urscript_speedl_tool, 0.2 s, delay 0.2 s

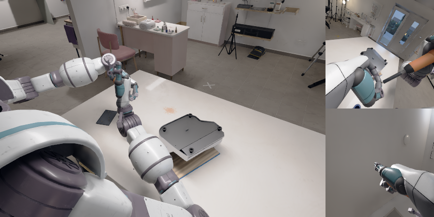R -245 346 671, -77 -58 26, 63 -63 46, 0, tips 84 118 98, 32 61 94, 7 60 89. L -193 574 768, -7 55 -83, -99 -15 -2, 0, tips 25 -50 133, 28 -65 135, 9 -55 84. Base. Camera 884, -1 63 78, 100 1 0

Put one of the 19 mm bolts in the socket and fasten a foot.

speedl(in_tool([0.000, 0.000, 0.000, 0.00, 0.00, 0.00]), a=5) # right
rq_move(255) # right
set_thumb([0.000, 0.000, 0.000]) # right
set_index([0.000, 0.000, 0.000]) # right
set_middle([0.000, 0.000, 0.000]) # right
speedl(in_tool([0.008, 0.002, 0.002, -0.04, 0.00, 0.02]), a=5) # left
rq_move(255) # left
set_thumb([0.000, 0.000, 0.000]) # left
set_index([0.000, 0.000, 0.000]) # left
set_middle([0.000, 0.000, 0.000]) # left
set_base([0.000, 0.000, 0.00])
